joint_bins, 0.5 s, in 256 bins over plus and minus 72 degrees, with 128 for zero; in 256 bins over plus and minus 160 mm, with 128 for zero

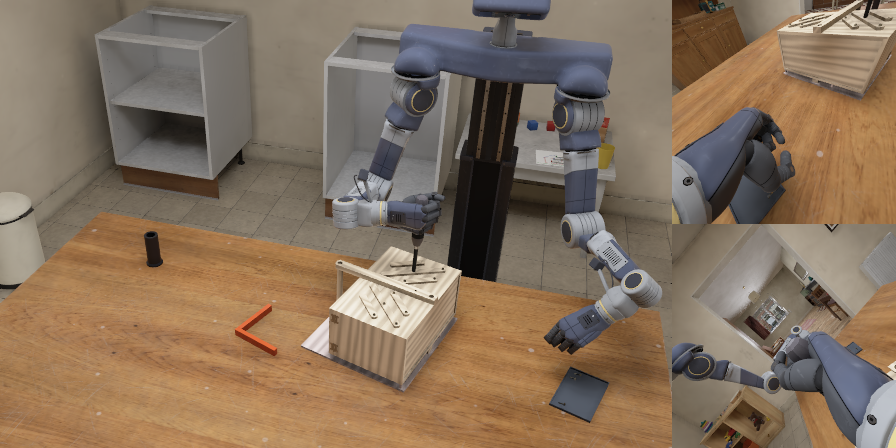R joints 53 21 -49 90 114 -99 10, 346 -75 349, -71 70 2, 70 70 13, 0, tips 35 64 103, 20 38 67, 5 37 67, -9 33 63, -22 31 60. L joints 33 26 -10 67 48 -98 -56, 459 243 87, -30 -30 -91, -71 71 0, 4, tips 18 -33 107, 18 -61 108, 6 -43 74, -10 -40 66, -22 -39 60. Torso joints 652. Base. Camera 1864 80 1230, -81 -23 -53, -28 96 2

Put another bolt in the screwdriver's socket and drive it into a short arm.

127 130 129 131 130 129 132 0 128 128 128 128 128 128 128 128 127 128 128 128 129 128 128 128 128 128 128 128 128 128 11 128 128 128 128 128 128 128 128 128 128 128 128 128 128 128 128 128 128 128
